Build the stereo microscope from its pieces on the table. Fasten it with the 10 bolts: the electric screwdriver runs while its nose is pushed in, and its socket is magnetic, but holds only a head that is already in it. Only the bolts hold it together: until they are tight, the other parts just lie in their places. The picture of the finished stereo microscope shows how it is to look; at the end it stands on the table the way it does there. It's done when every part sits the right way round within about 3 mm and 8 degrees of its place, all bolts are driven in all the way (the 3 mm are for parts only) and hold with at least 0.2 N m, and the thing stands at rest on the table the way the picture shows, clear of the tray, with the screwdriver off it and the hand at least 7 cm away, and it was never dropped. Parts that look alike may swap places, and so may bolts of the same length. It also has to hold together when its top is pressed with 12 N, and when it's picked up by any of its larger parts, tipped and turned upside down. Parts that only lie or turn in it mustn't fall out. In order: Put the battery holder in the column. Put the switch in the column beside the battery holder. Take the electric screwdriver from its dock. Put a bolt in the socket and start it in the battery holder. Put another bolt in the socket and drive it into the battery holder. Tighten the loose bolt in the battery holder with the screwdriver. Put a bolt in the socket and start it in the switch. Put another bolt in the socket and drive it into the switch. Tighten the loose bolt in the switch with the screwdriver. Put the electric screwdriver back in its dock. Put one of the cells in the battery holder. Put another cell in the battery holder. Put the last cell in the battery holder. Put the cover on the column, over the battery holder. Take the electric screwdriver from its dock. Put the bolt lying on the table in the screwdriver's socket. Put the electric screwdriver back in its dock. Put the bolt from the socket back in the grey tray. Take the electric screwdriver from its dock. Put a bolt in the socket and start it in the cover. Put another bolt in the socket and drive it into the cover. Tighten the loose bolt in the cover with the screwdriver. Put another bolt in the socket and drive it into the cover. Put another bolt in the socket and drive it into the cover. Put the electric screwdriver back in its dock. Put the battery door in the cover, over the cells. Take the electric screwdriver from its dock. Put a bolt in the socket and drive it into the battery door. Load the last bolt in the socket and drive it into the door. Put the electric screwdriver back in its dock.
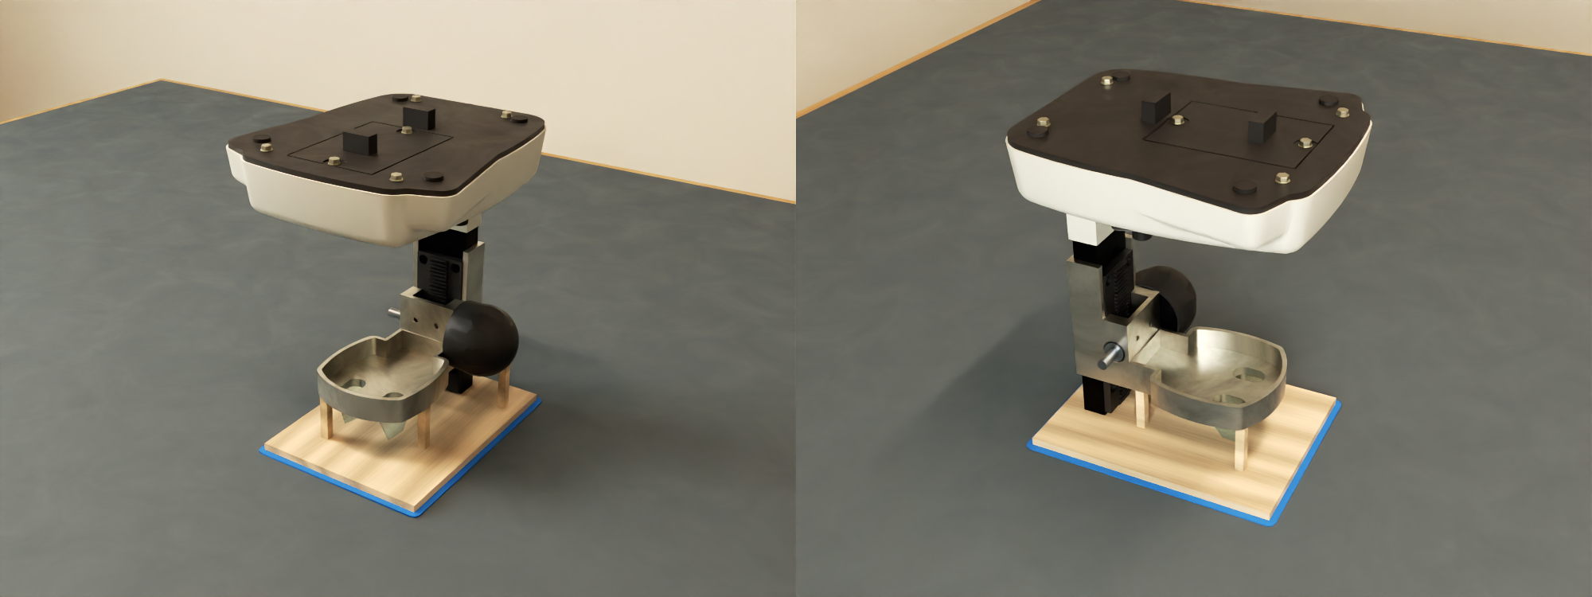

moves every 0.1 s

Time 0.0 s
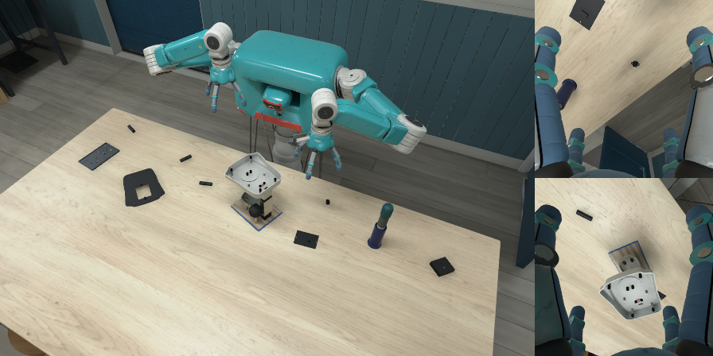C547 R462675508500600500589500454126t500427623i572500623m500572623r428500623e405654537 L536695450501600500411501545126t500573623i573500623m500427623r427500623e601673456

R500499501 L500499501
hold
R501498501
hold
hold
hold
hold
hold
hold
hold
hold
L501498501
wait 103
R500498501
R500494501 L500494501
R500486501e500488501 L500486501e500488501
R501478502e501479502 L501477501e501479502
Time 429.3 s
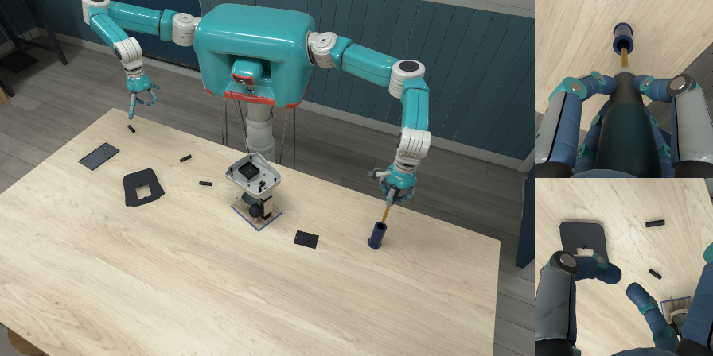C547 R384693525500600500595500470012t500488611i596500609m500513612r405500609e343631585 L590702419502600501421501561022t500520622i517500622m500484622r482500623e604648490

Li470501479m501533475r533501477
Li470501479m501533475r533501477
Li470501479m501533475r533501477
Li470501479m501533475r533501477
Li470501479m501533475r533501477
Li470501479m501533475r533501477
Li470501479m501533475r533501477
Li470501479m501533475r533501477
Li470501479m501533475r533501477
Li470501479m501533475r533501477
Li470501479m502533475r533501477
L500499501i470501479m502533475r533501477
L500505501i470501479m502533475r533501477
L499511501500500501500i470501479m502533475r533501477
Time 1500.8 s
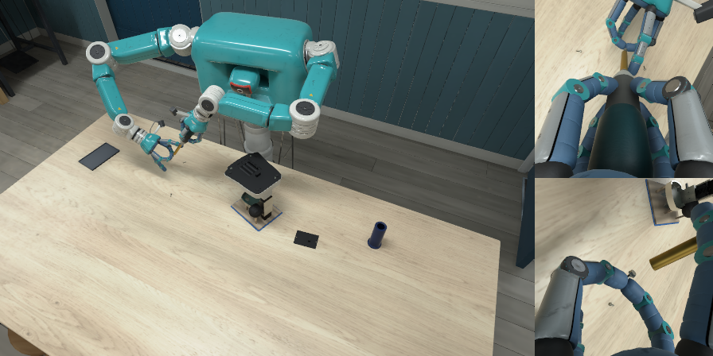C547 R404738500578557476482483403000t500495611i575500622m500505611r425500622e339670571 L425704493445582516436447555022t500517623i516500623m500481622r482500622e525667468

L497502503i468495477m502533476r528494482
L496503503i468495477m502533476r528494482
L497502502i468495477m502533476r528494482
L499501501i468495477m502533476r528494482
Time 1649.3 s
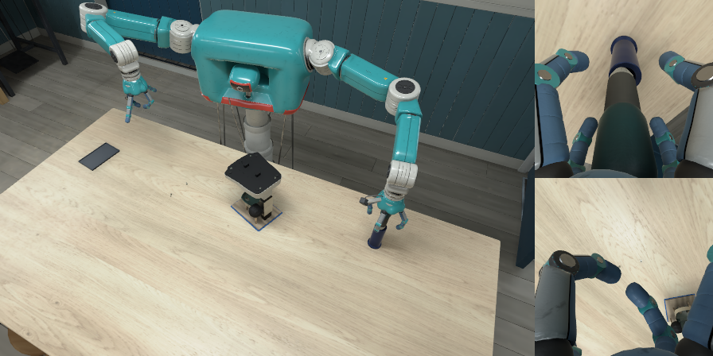C547 R382693521501600500595499470012t500487611i596500608m500512611r405500610e340637580 L589730419501600501420500561083t500548623i548500624m500451623r452500623e604663488

L500503501
L500498501
hold
hold
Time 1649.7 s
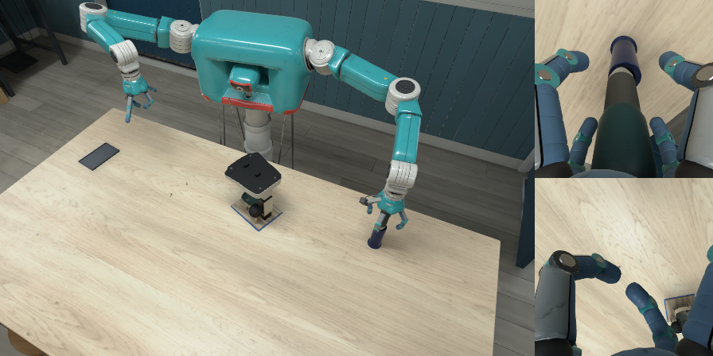C547 R382693521501600500595499470012t500487611i596500608m500512611r405500610e340637580 L589730419501600501420500561083t500548623i548500624m500451623r452500623e604663488

hold
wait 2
Lt500497500i497500500m500504500r503500500
Lt500495500i496500500m500505500r505500500
Li496500500m500505500
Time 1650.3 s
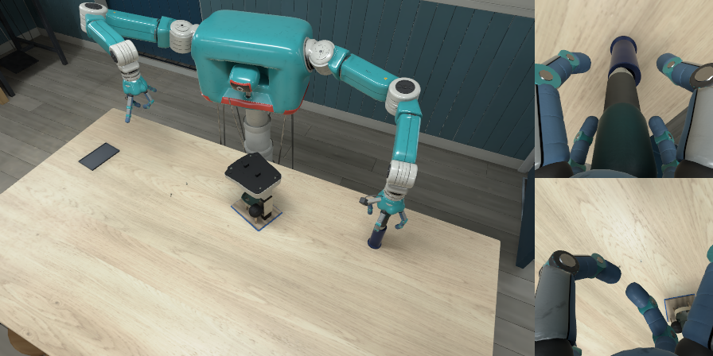C547 R382693521501600500595499470012t500487611i596500608m500512611r405500610e340637580 L589730419501600501420500561077t500545623i546500624m500454623r454500623e604663488

Lt500495500i495500500m500505500r505500500
Lt500495500i495500500m500505500r505500500
Lt500495500i495500500m500505500r505500500
Lt500495500i495500500m500505500r505500500
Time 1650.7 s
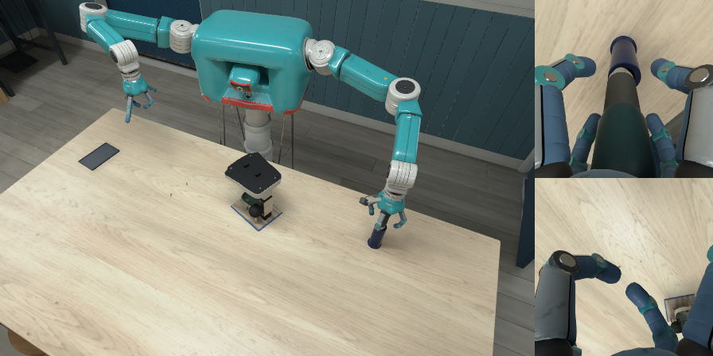C547 R382693521501600500595499470012t500487611i596500608m500512611r405500610e340637580 L589730419501600501420500561066t500539623i540500624m500460623r460500623e604663488

Lt500495500i494500500m500505500r505500500
Lt500494500i494500500m500505500r505500500
Lt500494500i494500500m500505500r505500500
Lt500494500i494500500m500505500r505500500
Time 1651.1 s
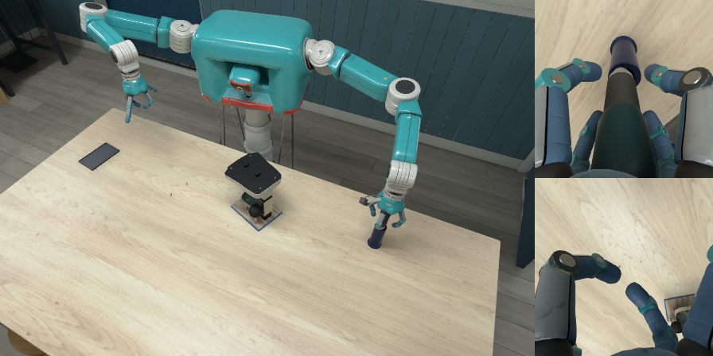C547 R382693521501600500595499470012t500487611i596500608m500512611r405500610e340637580 L589730419501600501420500561054t500533623i534500624m500465623r465500623e604663488

Lt500494500i494500500m500505500r505500500
Lt500494500i494500500m500505500r505500500
Lt500494500i494500500m500505500r505500500
Lt500494500i494500500m500505500r505500500
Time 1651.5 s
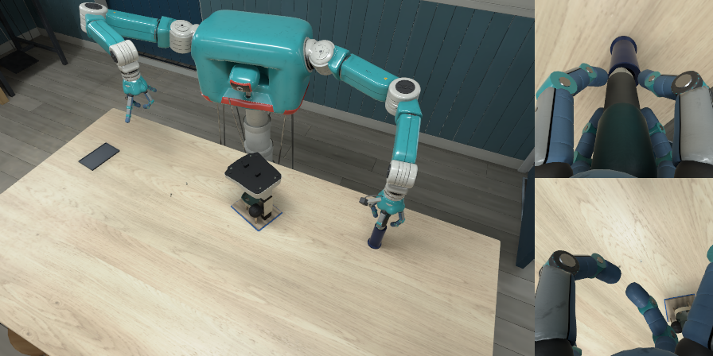C547 R382693521501600500595499470012t500487611i596500608m500512611r405500610e340637580 L589730419501600501420500561043t500526623i528500624m500470623r470500623e604663488

Lt500494500i494500500m500505500r505500500
Lt500494500i494500500m500505500r506500500
Lt500494500i494500500m500505500r506500500
Lt500494500i493500499m500505500r506500500
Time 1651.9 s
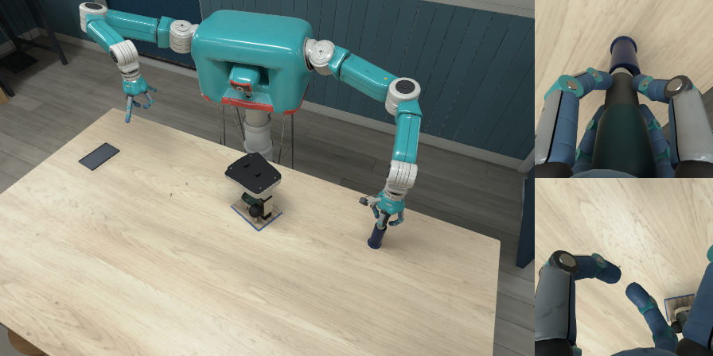C547 R382693521501600500595499470012t500487611i596500608m500512611r405500610e340637580 L589730419500600501420500561031t500520624i523500624m500475623r476500623e604663488

Lt500499499i499500499m500505500r506500500
Lm500505500r506500500
Lm500505500r506500500
Lm500501500r506500500
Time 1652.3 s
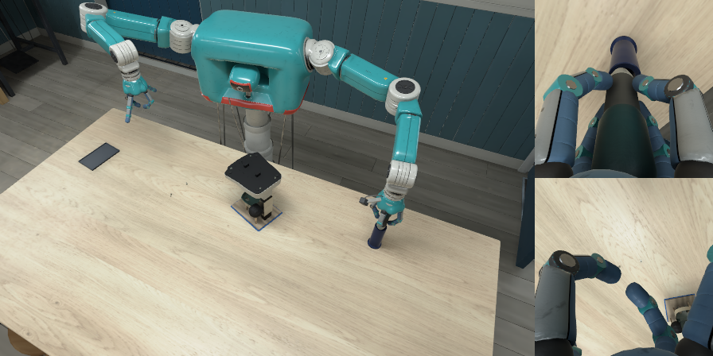C547 R382693521501600500595499470012t500487611i596500608m500512611r405500610e340637580 L589730419501600501420500561027t500520623i523500624m500480624r482500624e604663488

Lt500496499i494500498m500505498r505500498
Lt500487494i480500491m500518491r518500490
Lt500479488i469500482m500530481r528500480
Lt500476485i466500477m500534477r532500476
Lm500533477
Li467500478
Lm500532478
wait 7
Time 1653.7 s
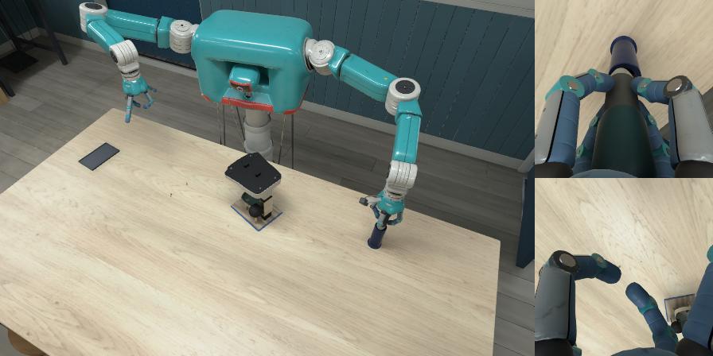C547 R382693521501600500595499470012t500487611i596500608m500512611r405500610e340637580 L589731419501600501420500561022t500518622i520500623m500482623r484500623e604663488

hold
hold
hold
hold
hold
hold
hold
hold
hold
hold
hold
Lm501532478
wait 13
Lm501532477
Lm501532477
Lm501532477
Lm501532478
Lm501532478
Lm501532478
Lm501532478
Lm501532478
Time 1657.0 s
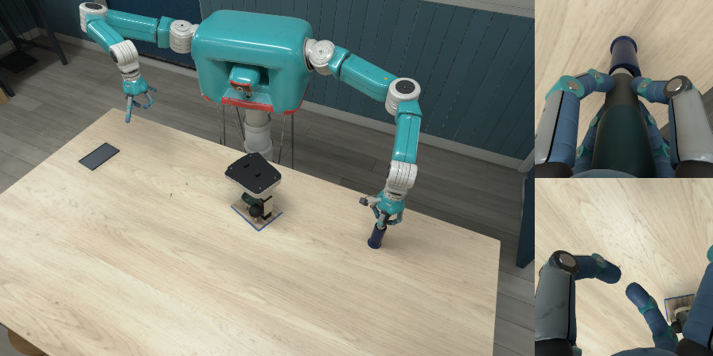C547 R382693521501600500595499470012t500487611i596500608m500512611r405500610e340637580 L589731419501600501420500561022t500518622i520500623m500482623r484500623e604663488

Lt500478486m501532478
Lm501532478
R500499501 Lm501532478
R502502499500494500500 L500497501m501532478
R504507498500487500500 L500494501m501532478
R507514495500476500500 L500487500m501532478
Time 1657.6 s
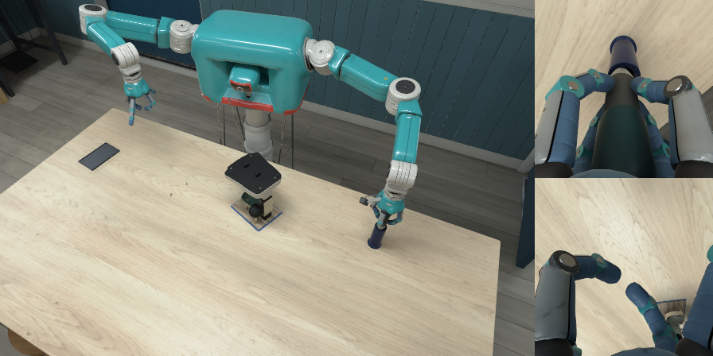C547 R383696520501600500599499483012t500487611i596500608m500512611r405500610e340638579 L589730419501600501421500561022t500518622i520500623m500482623r484500623e604663488

R511520492500464500500 L500478500m501532478
R513524490500458500500 L501467501m501532478
R514526490499455500500 L501460502m501532478
R513527490499454500500 L500457502m501532478
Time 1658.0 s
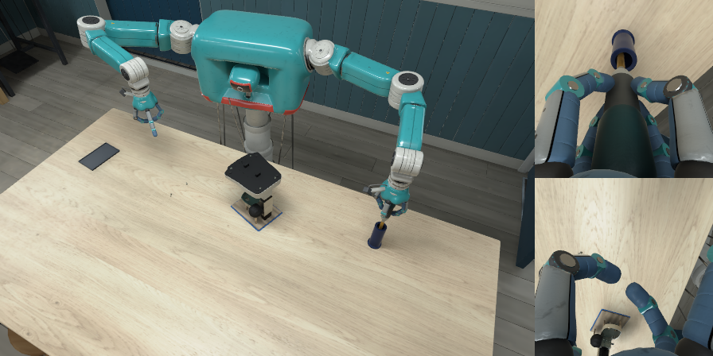C547 R389707515501600500589499546012t500487611i596500608m500512611r405500610e340644569 L589716419501600501420500561022t500518622i520500623m500482623r484500623e605657489

R512527490500454500500e503516477 L499455502m501532478
R513527490500454500500 L491459505m501532478
R515527490499453500500 L481465510m501532478
R514527491499454500500 L469472517m501532478
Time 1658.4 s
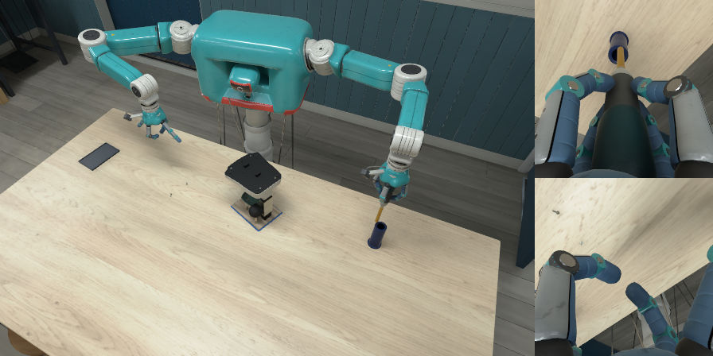C547 R395720511500600501539499592012t500487611i596500608m500512611r405500610e342652559 L584701422501600501420500561022t500517622i520500623m500482623r484500623e606651490

R514527492500454500500 L460475522m501532478
R514527492500453500500e508516480 L456477524m501532478
R513526492500454500500 L457478525m501532478
R513525492499454500500 L456478526m501532478
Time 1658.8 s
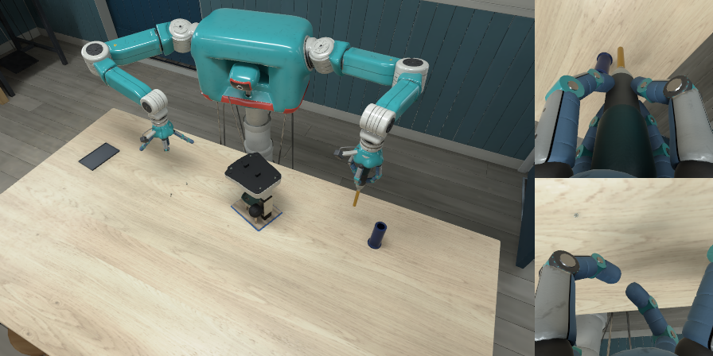C547 R400730507500600501480499598012t500487611i596500608m500512611r405500610e345660550 L567693430501600501420500561022t500517622i520500623m500482623r484500623e606646491

R514526492499454499500 L456480528500500501500m501532478
R513526490500454500500 L455480527m501532478
R513528489500453500500 L455481526m501532478
R513528489500453500500e513513480 L454480526m502532478
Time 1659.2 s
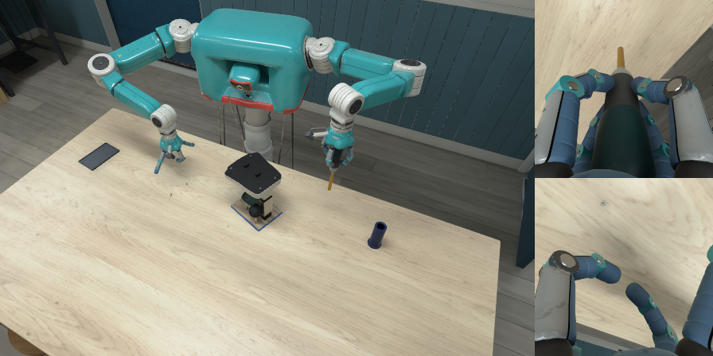C547 R407745502499600501416499555012t500487611i596500608m500512611r405500610e350668543 L545684443500600500420500561022t500517622i520500623m500482623r484500623e602645487

R513528490499454500500 L453479526m502532478e479497483
R513526491499455500500 L453478526m502532477
R513523491499457500500 L453476525m502532477e471488481
R511518494500467500500 L453479525m502532478e469484483
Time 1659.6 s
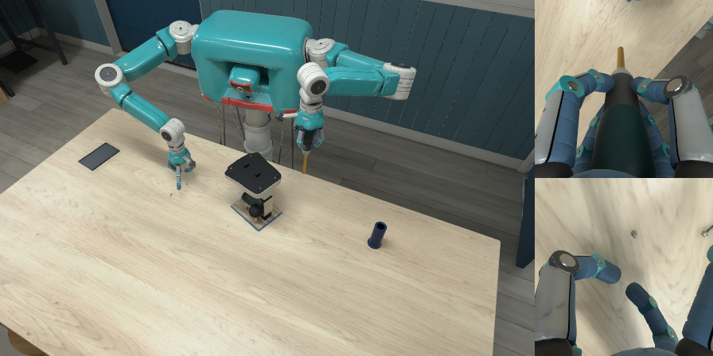C547 R412756498499600500400499499012t500487611i596500608m500512611r405500610e357673535 L527677452501600500420500561022t500517622i520500623m500482623r484500623e592642479

R507511496500477500500 L453480525m502532478
R503504498500488500500 L454484525m502532478e466481487
R501500500 L456488525m502532478
L456490528m502532478e462486490
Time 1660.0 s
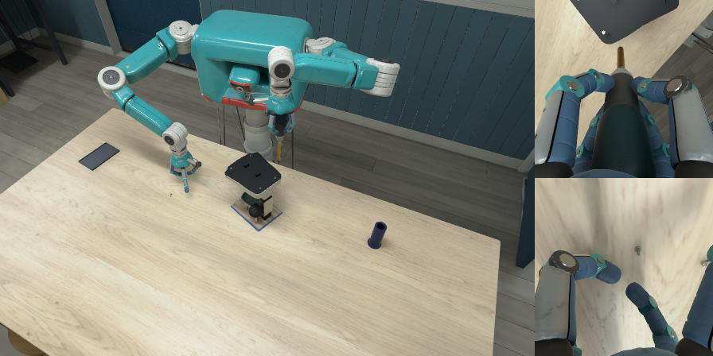C547 R414759497499600500403499478012t500487611i596500608m500512611r405500610e359674532 L504671464501600500420500561022t500517622i520500623m500482623r485500623e576635473

L454492530m502532478
L453492529499500500500m502532478
L453492528m502532478
L454492527m502532478
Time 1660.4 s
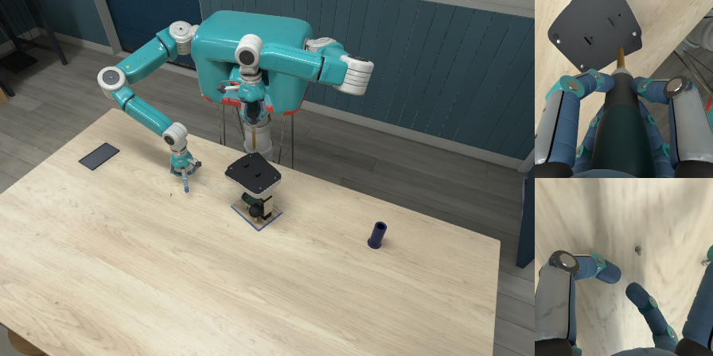C547 R414759497499600500402499478012t500487611i596500608m500512611r405500610e359674532 L484668476501600499420501561022t500517622i520500623m500482623r485500623e556631469

L457492526m502532478
L466493522m502532478
L477494516m502532478
L489496508m502532478
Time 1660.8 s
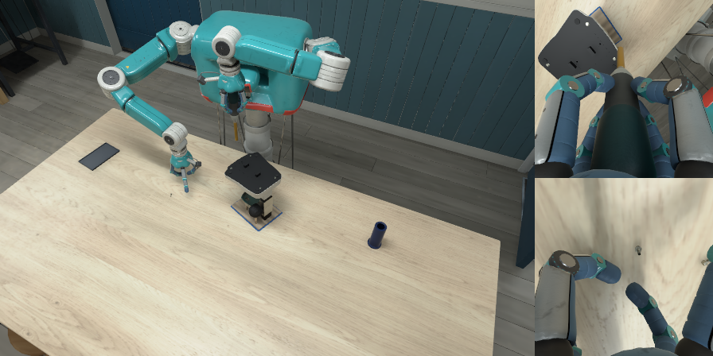C547 R413759497499600500402499478012t500487611i596500608m500512611r405500610e359674532 L470667484501600499420501561022t500517622i520500623m500482623r485500623e540628470

L497497503m502532478
Lm502532478
Lm502532478
Lm502532478
Lm502532478
Lm502532478
Lm502532478
Lm502532478
Lm502532478
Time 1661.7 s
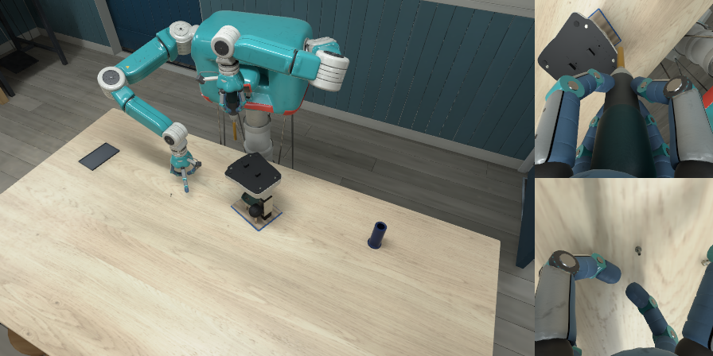C547 R414759497499600500402499478012t500487611i596500608m500512611r405500610e359674532 L470667484501600500420501561022t500517622i520500623m500482623r485500623e540628470

Lm502532478
Lm502532478
Lm502532478
Lm502532478
Lm502532478
Lm502532478
Lm502532478
Lm502532478
Lm502532478
Lm502532478
Lm502532478
Lm502532478
Lt501478487m502532478
Lm502532478
Lm502532478
Lm502532478r531500476
Lm503532478
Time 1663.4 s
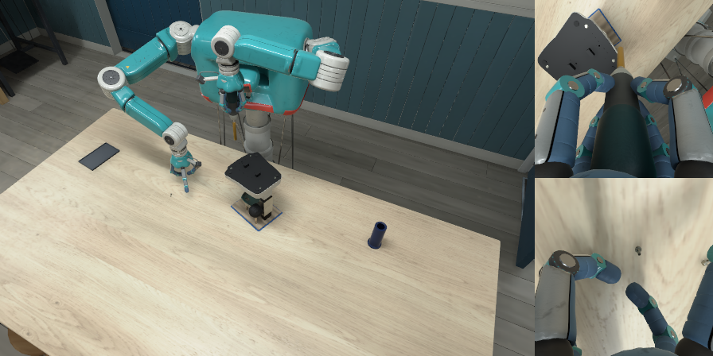C547 R414759497499600500402499478012t500487611i596500608m500512611r405500610e359674532 L470667484501600499420501561022t500517622i520500623m500482623r485500623e540628470

Lm503532478
Lm503532478
Lm503532478
Lm503532478
Lm503532478
Lt501478487m503532478
Lt501478487m503532478
Lt501478487m503532478
Lt501478487m503532478
Lt501478487m503532478
Lt501478487m503532478
Lt501478487m503532478
Lt501478487m503532478r531500477
Lt501478487m503532478
Lt501478487m503532478
Lt501478487m503532478
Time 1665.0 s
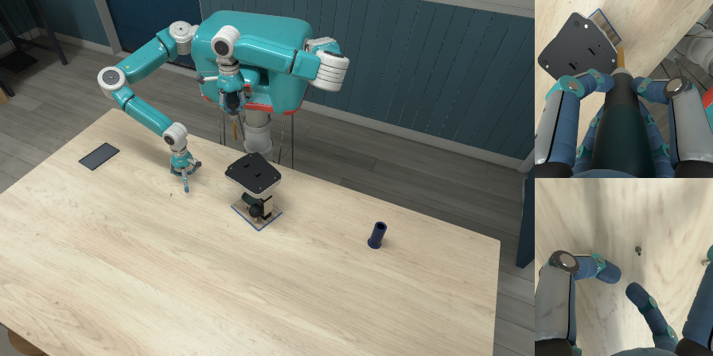C547 R414759497499600500402499478012t500487611i596500608m500512611r405500610e359674532 L470667484501600500420501561022t500517622i520500623m500482623r485500623e540628470

Lt501478487m503532478
Lt501478487m503532478
Lt501478487m503532478
Lt501478487m503532478
Lt501478487m503532478
Lt501478487m503532478
Lt501478487m503532478
Lt501478487m503532478
Lt501478487m503532478
Lt501478487m503532478
Lt501478487m503532478
Lt501478487m503532478
Lt501478487m503532478
Lt501478487m503532478
Lt501478487m503532478
Lt501478487m503532478
Lt501478487m503532478
Lt501478487m503532478
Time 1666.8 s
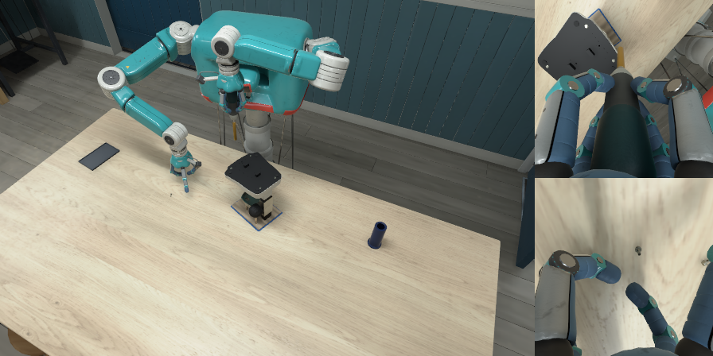C547 R414759497499600500402499478012t500487611i596500608m500512611r405500610e359674532 L470667484501600500420501561022t500517622i520500623m500482623r485500623e540628470

Lt501478487m503532478
Lt501478487m503532478
Lt501478487m503532478
Lt501478487m503532478
Lt501478487m503532478
Lt501478487m503532478
Li467500477m503532477
Lm503532477
Lt501478487m503532478
Lt501478487m503532478
Lt501478487m503532478
Lt501478487m503532478
Lt501478487m503532478
Lt501478487m503532478
Lt501478487m503532478
Lt501478487m503532478
R502500498 Lt501478487m503532478
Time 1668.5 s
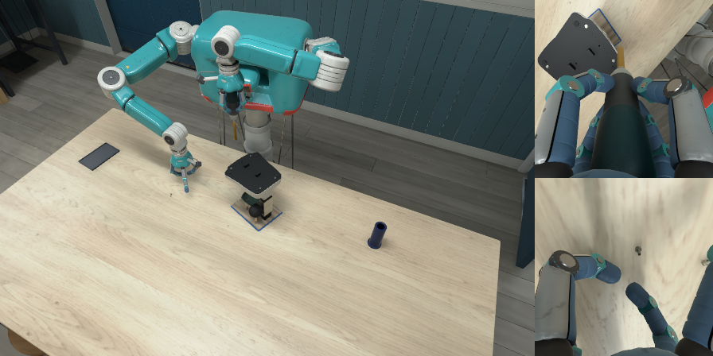C547 R414759496499600500402499478012t500487611i596500608m500512611r405500610e359674532 L470667484501600499420501561022t500517622i520500623m500482623r485500623e540628470

R505503493 Lt501478487m503532478
R508505487 Lt501478487m503532478
R509507483 Lt501478487m503532478
R508508485 Lt501478487m504532478
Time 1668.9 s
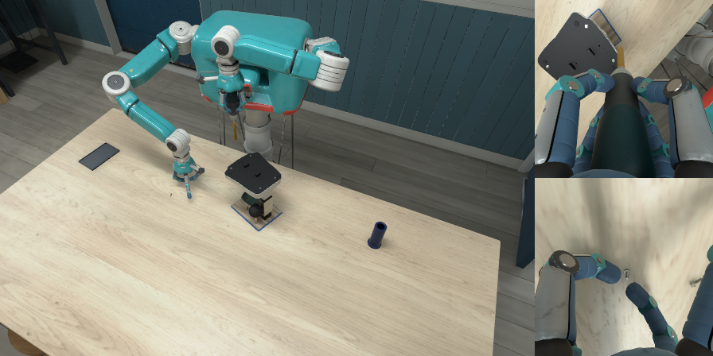C547 R417762490499600500402499478012t500487611i596500608m500512611r405500610e364677529 L470667484501600499420501561022t500517622i520500623m500482623r485500623e540628470

R505508493 Lt501478487m504532478
R503508499 Lt501478487m504532478
R501506501 Lt501478487m504532478
R500504502 Lt501478487m504532478
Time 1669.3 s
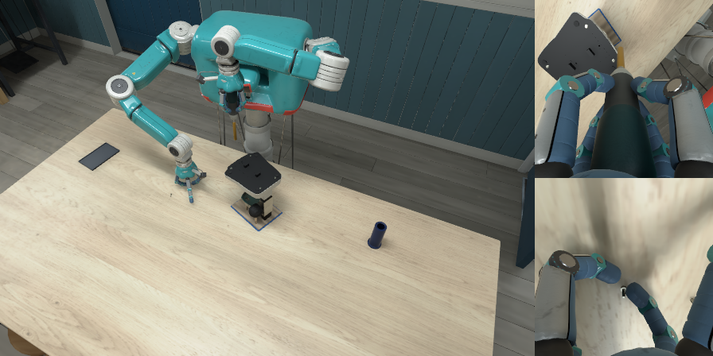C547 R418766489499600500402499478012t500487611i596500608m500512611r405500610e366680528 L470667484501600499420501561022t500517622i520500623m500482623r485500623e540628470

R499501504 Lt501478487m504532478r530500478
R499499505 Lt501478487m504532478
R500498505 Lt501478487m504532478
R500497505 Lt501478487m504532478
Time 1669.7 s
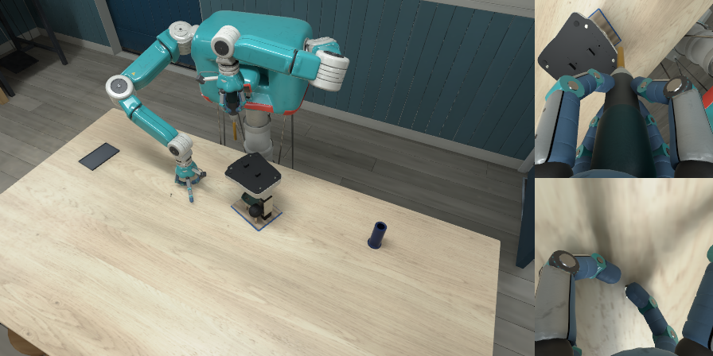C547 R418767491499600500402499478012t500487611i596500608m500512611r405500610e366680528 L470667484501600499420501561022t500517622i520500623m500482623r485500623e540628470

R499497506 Lt501478487m504532478
R499495505 Lt501478487m504532478
R499492504 Lt501478487m504532478
R498488504 Lt501478487m504532478
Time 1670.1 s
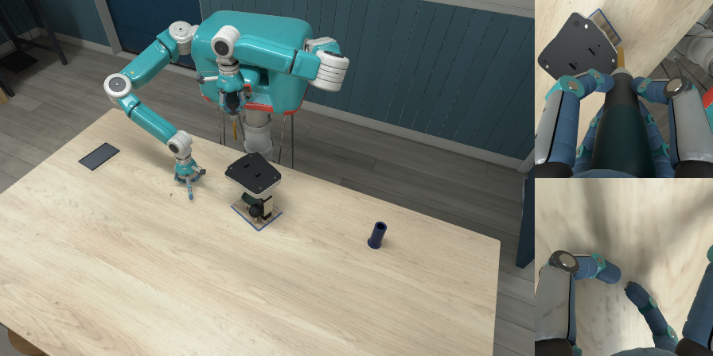C547 R417765493499600500402499478012t500487611i596500608m500512611r405500610e364679529 L470667484501600500420501561022t500517622i520500623m500482623r485500623e540628470

R496486506 Lt501478487m504532478
R493486507 Lt501478487m504532478
R491486508 Lt501478487m504532478
R492488508 Lt501478487m504532478
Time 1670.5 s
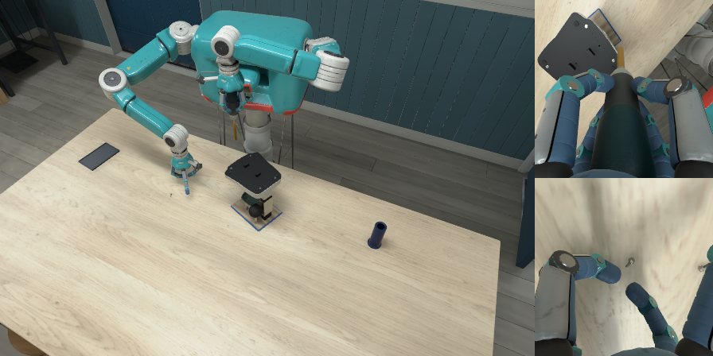C547 R414759496499600500402499478012t500487611i596500608m500512611r405500610e360675532 L470667484501600500420501561022t500517622i520500623m500482623r485500623e540628470

Lt501478487m504532478
R499497502 Lt501478487m504532478
Lt501478487m504532478
Lt501478487m504532478
Lt501478487m504532478
Lt501478487m504532478
Lt501478487i466500477m504532478
Lt501478487m504532478
Lt501478487m504532478
Lt501478487m504532478
Lt501478487m504532478
Lt501478487m504532478
Lt501478487m504532478
Lt501478487m504532478
Lt501478487m504532478
Lt501478487m504532478
Lt501478486m504532477
Lt501478486m504532477
Lt501478486m504532477
Lt501478487m504532478
Lt501478487m504532478
Lt501478487m504532478
Lt501478486m504532477
Lt501478486m504532477
Lt501478487i466501476m504532478
Lt501478487m504532478
Lt501478487m504532478
Lt501478486m504532477
Lt501478486m504532477
Lt501478487m504532478
Lt501478487m504532478
Lt501478487m504532478
Lt501478486m504532477
Lt501478486m504532477
Lt501478487m504532478
Lt501478487m504532478
Lt501478487m504532478
Lt501478486m504532477
Lt501478486m504532477
Lt501478487m504532478
Lt501478487m504532478
Lt501478487m504532478
Lt501478487m504532478
Lt501478487m504532478
Lt501478487m504532478
Lt501478487m504532478
R501498501500499500500 Lt501478487m504532478
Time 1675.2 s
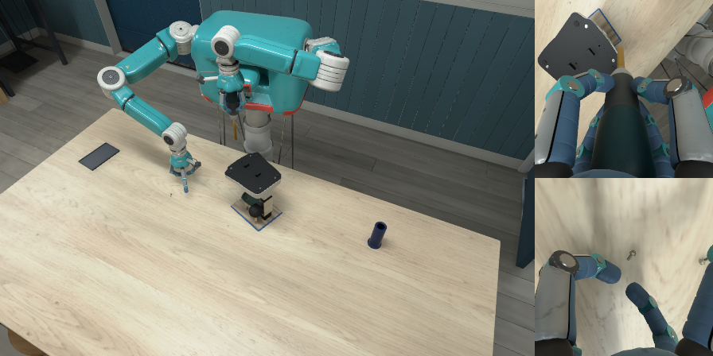C547 R413759496499600500402499478012t500487611i596500608m500512611r405500610e359674533 L470667484501600499420501561022t500517622i520500623m500482623r485500623e540628470

R500502500500495499500 Lt501478487m504532478
R499507499500488499500 Lt501478487m504532478
R499512498500482499500 Lt501478487m504532478r530501479
R498515497500479500500 Lt501478487m504532478r530501479
